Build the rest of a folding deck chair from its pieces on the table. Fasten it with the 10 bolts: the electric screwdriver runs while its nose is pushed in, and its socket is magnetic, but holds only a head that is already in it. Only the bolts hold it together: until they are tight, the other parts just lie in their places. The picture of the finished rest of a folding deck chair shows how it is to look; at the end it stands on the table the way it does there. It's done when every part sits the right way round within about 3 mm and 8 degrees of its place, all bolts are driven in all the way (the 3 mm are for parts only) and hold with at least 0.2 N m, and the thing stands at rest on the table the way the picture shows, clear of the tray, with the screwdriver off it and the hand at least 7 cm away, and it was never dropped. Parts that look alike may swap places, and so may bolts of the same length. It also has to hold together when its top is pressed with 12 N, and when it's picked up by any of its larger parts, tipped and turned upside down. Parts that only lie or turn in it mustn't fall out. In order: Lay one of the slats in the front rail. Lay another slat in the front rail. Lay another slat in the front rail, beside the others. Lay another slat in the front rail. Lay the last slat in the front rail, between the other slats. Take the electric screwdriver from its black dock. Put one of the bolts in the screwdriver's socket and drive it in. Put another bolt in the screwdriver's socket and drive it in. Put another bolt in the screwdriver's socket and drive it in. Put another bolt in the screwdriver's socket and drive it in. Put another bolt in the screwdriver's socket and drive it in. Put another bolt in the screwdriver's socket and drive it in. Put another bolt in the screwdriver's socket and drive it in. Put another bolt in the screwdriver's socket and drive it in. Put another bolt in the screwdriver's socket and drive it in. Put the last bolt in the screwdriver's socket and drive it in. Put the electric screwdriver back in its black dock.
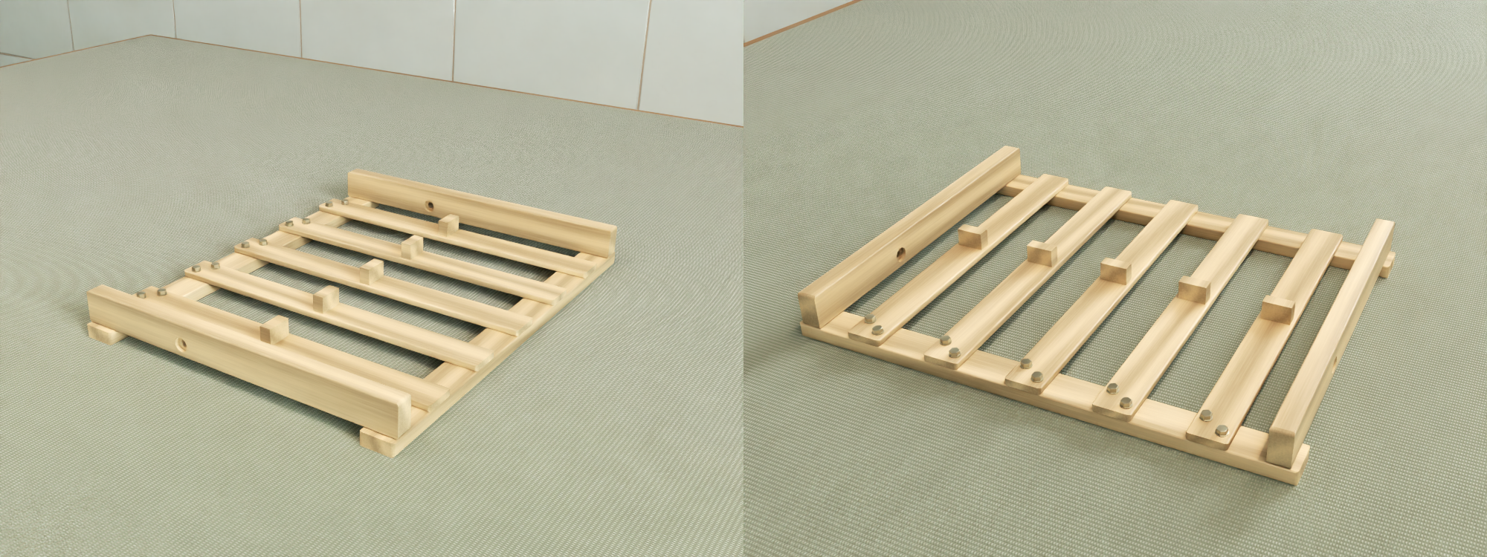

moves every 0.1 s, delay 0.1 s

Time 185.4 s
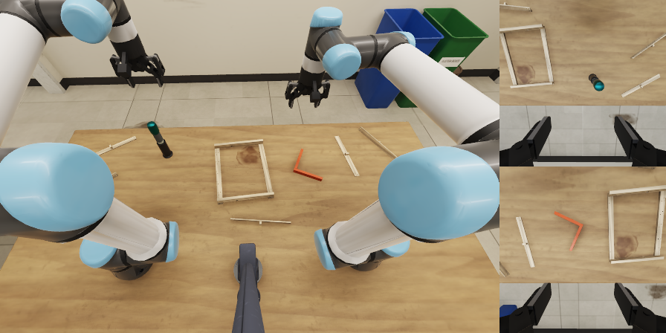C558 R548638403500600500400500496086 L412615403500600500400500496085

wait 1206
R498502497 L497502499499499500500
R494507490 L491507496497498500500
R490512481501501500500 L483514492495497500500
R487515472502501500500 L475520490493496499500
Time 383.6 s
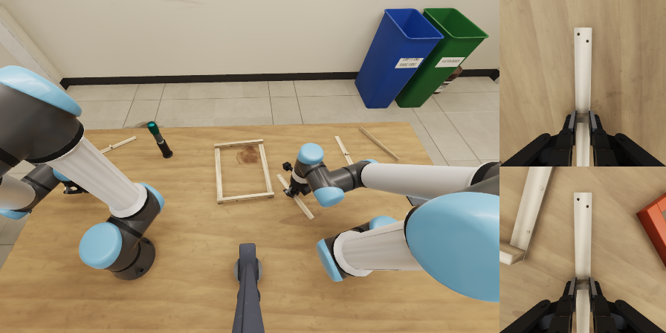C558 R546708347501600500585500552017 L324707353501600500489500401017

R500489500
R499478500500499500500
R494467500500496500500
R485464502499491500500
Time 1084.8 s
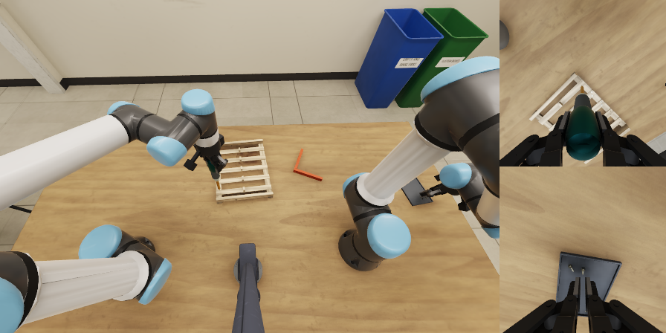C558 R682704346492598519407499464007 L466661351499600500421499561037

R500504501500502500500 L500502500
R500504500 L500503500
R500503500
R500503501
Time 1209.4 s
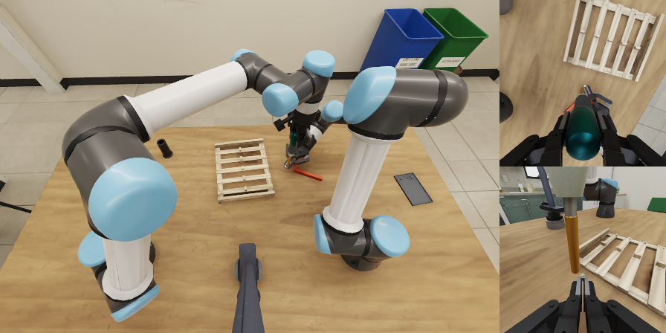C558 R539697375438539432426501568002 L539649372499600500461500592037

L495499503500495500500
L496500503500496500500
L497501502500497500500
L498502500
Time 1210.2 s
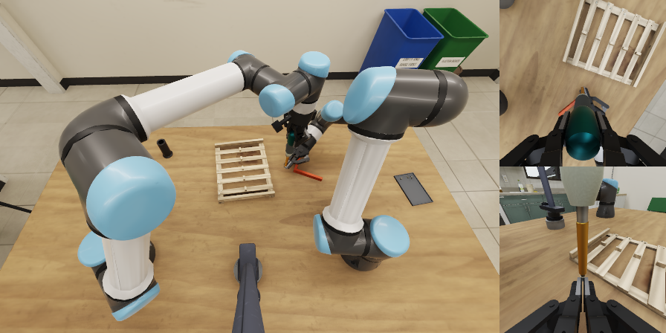C558 R539697375438539432426501568002 L537650373498600500454500589037

hold
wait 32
L501500499
hold
L501501500
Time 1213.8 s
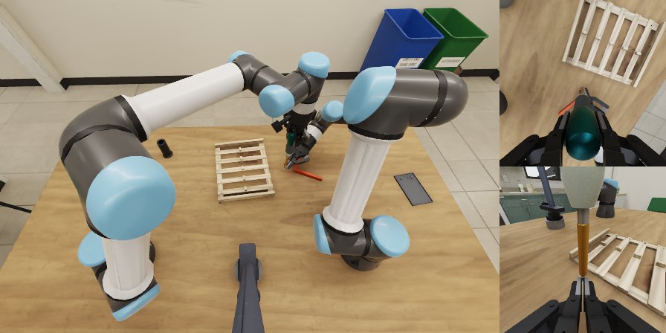C558 R539697375438539432426501568002 L537651373499600500454500589037

L500501500
hold
L500500500
L500501500
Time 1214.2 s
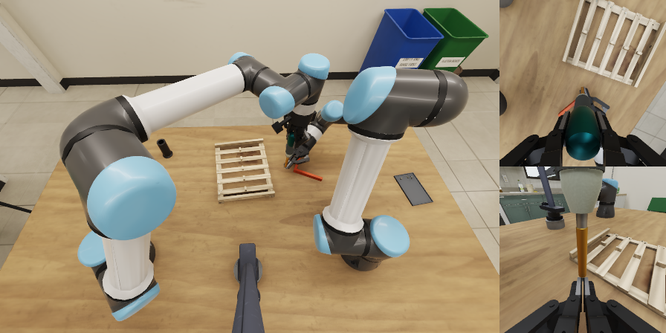C558 R539697375438539432426501568002 L537651373499600500454500589037

L500501500
R500499500 L500500500
L500500500
L500501500
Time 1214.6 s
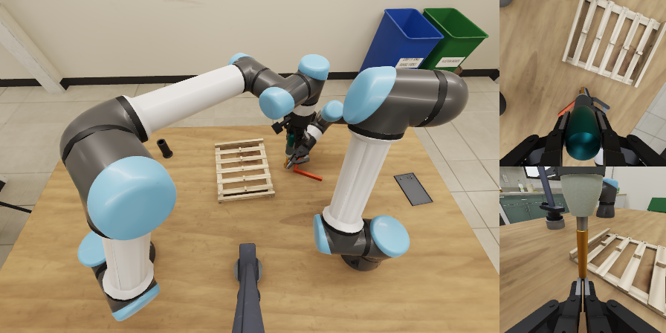C558 R539696375438539432426501568002 L537652373498600500454500589037

hold
hold
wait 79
R500499500500500500514
R500500500500500500505
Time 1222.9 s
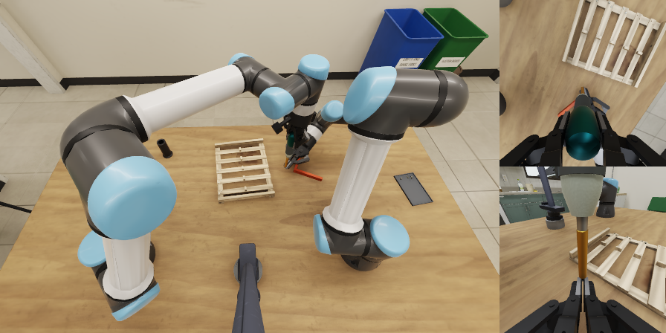C558 R539697375438539432426501568002 L537652373498600500454500589037

hold
R504500503 L500493500
R509498508 L500486500
R513496510 L496484501500499500500
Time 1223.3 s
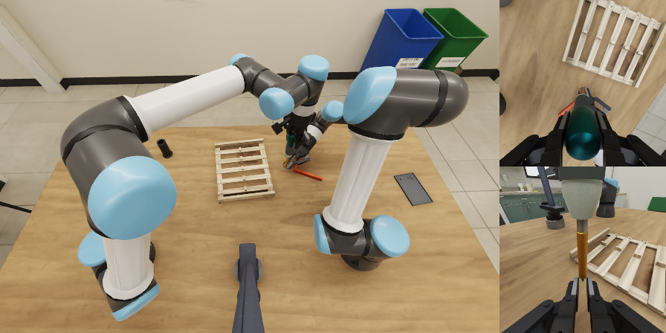C558 R540696376438539432426501568011 L537652373498600500454500589037

R516495509501501499500 L489488503500498500500
R521496505504502497500 L478494506500497500500
R526497499506502495503 L468499509500495500500
R535499497507503493503 L461501511500493500500
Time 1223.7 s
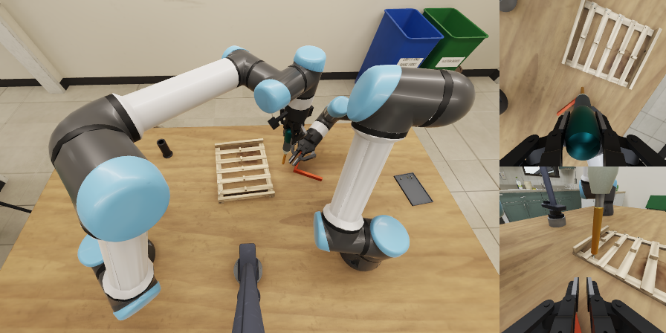C558 R547695379438542434428500569011 L532647374499600500452500588037

R545501496509504490495 L456502512500492501500
R549501496511505488500 L455502512500492501500
R550500495511505487500 L453501512500492500500
R551500495511505487500 L453501511500492500500
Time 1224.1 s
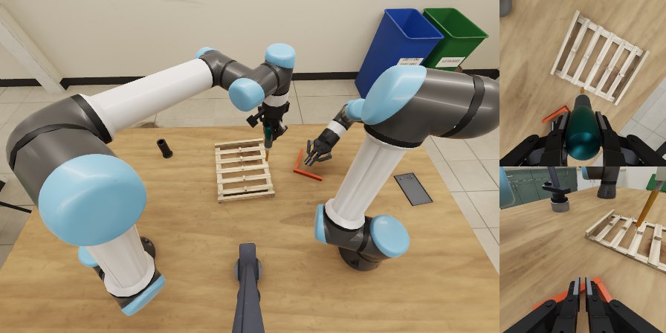C558 R565695378440558445432500574009 L514648379499600499442500582037

R553500496511504486500 L453501510500492501500
R554500497511505486500 L451501510500492502500
R552501497510505486500 L452502511500492501500
R551502496509504485500 L454502513500493501500
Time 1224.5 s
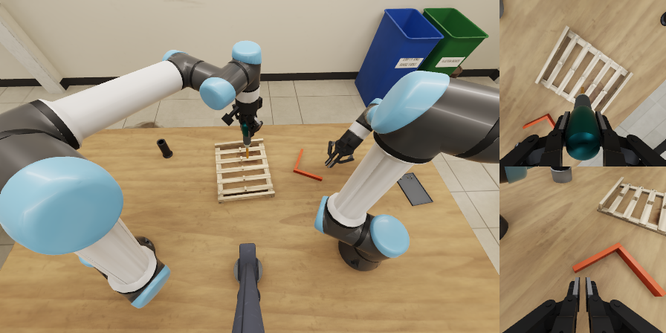C558 R591695376450578462440499580008 L491649384499600499432500573037

R552501496509504485500 L454502514500493501500
R554501495510505485500 L456502513500492501500
R554500493509505485500 L461503510500493501500
R553499493509505484500 L470505507500495501500
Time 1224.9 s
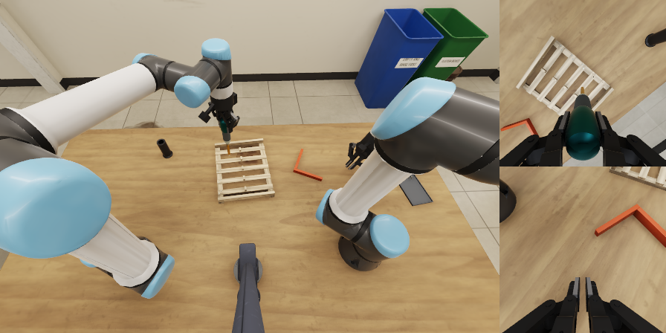C558 R610695374462589476445499584008 L473651389499600499425500566037

R555499495509505484500 L477509505500496500500
R552499496508505484500 L487511503
R552498495507505484500 L495512502500499501500
R554498494507505484500 L499509501
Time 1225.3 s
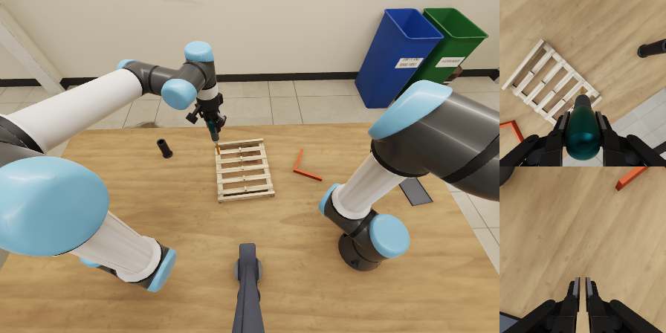C558 R633695372481598490452499588008 L463654392499600499421500561037

R556499494507505484500
R555499495507505484500
R553499496506505484500
R544503497505504486500
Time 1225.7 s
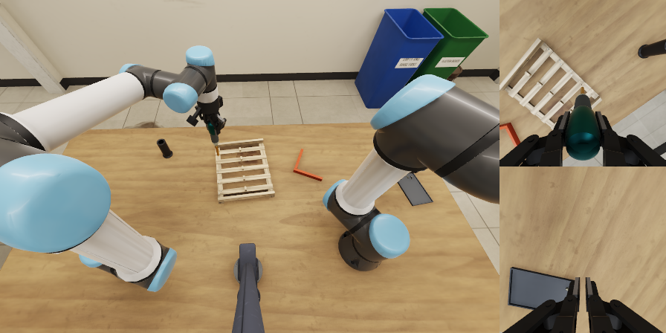C558 R657694369502600501459500591008 L463657392498600499421500561037

R534511497504503489500
R520515498502502493500
R508516499501501496500
R502511500
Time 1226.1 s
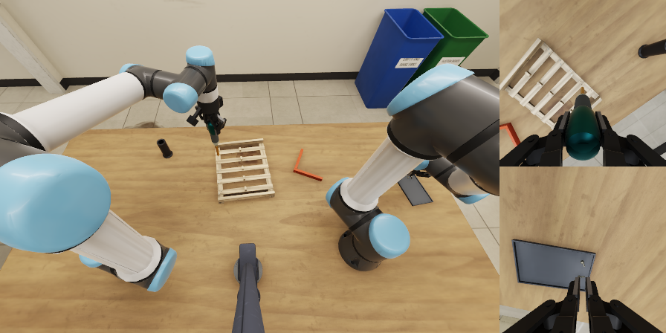C558 R672698368517598506464500593008 L463657392498600499421500561037

hold
hold
hold
hold
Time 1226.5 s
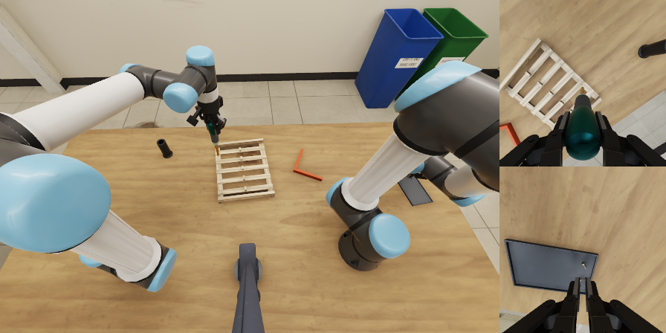C558 R672701368519598507464500593008 L463657392498600499421500561037

hold
hold
hold
hold
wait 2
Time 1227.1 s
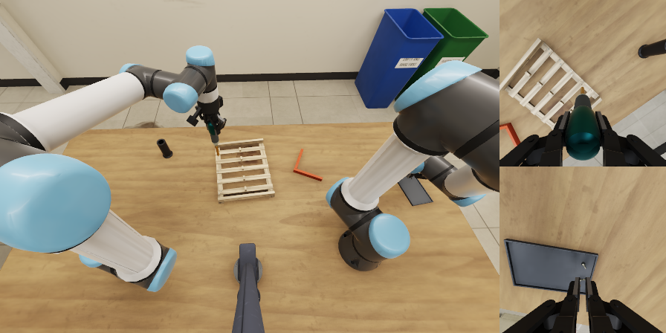C558 R672701368519598507464500593008 L463657392498600499421500561037

hold
hold
hold
hold
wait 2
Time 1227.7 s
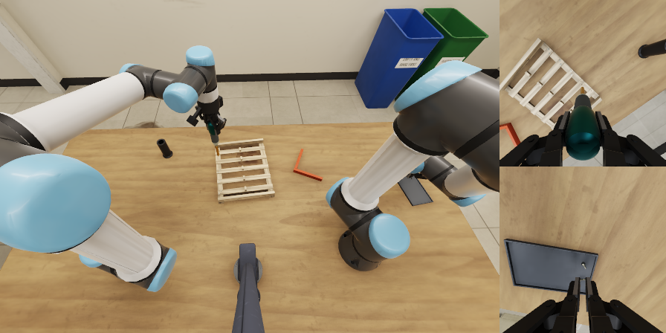C558 R672701368519598507464500593008 L463657392498600499421500561037

hold
hold
hold
hold
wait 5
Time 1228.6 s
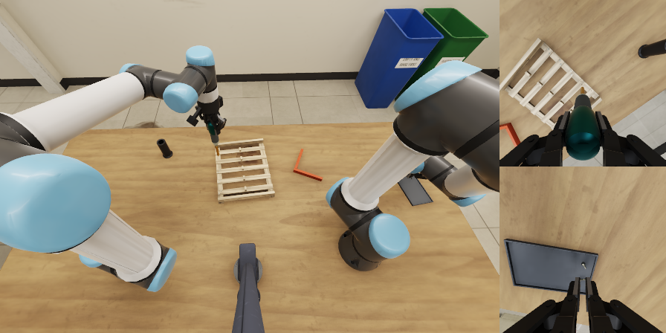C558 R672701368519598507464500593008 L463657392498600499421500561037

hold
hold
hold
hold
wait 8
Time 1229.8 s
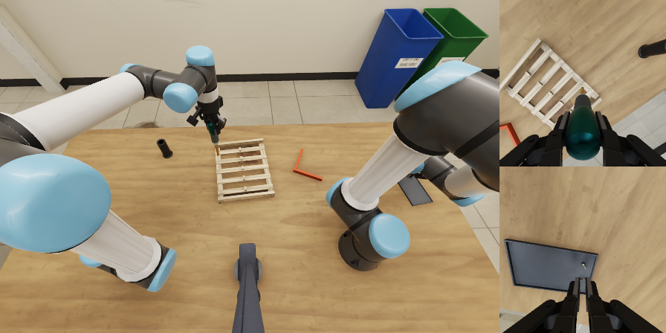C558 R672701368519598507464500593008 L463657392498600499421500561037

hold
hold
hold
hold
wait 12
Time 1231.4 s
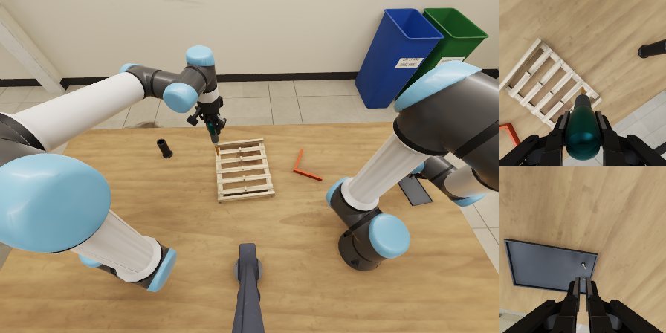C558 R672701368519598507464500593008 L463657392498600499421500561037

hold
hold
hold
hold
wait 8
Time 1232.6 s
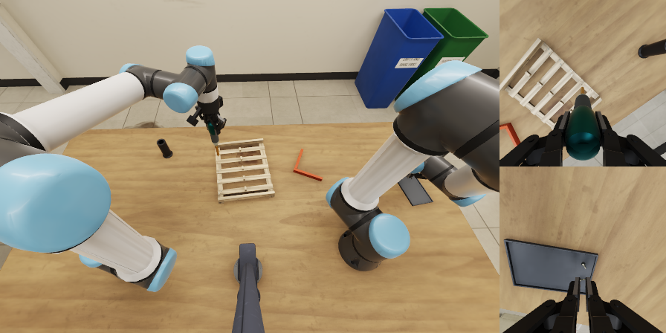C558 R672701368519598507464500593008 L463657392498600499421500561037

hold
hold
hold
hold
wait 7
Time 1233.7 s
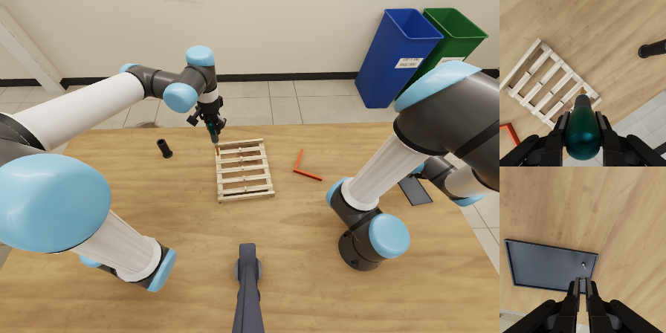C558 R672701368519598507464500593008 L463657392498600499421500561037

hold
hold
hold
hold
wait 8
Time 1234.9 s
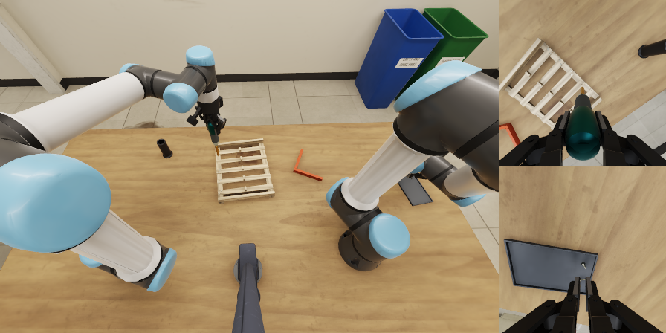C558 R672701368519598507464500593008 L463657392498600499421500561037

hold
hold
hold
hold
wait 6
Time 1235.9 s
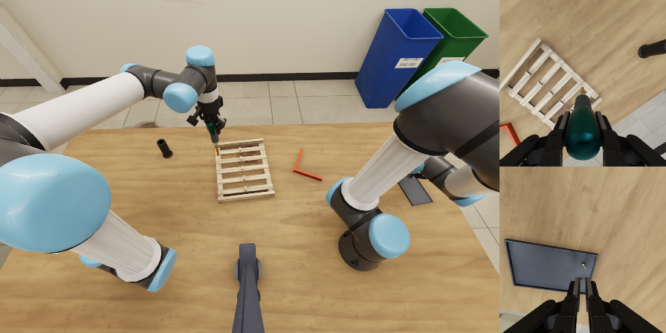C558 R672701368519598507464500593008 L463657392498600499421500561037

hold
hold
hold
hold
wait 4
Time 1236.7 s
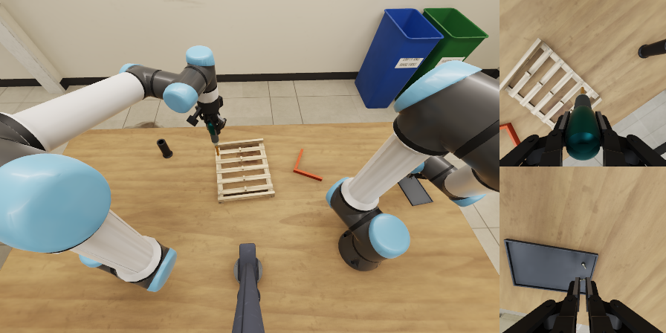C558 R672701368519598507464500593008 L463657392498600499421500561037

hold
hold
hold
hold
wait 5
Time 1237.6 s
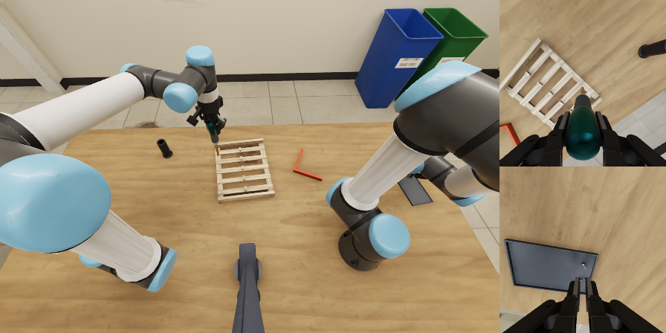C558 R672701368519598507464500593008 L463657392498600499421500561037

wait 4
R500502501501500499500 L500501500
R500504501501499498500 L500504499
R499505500501498498500 L500505499
R499504500501498497500 L500504499
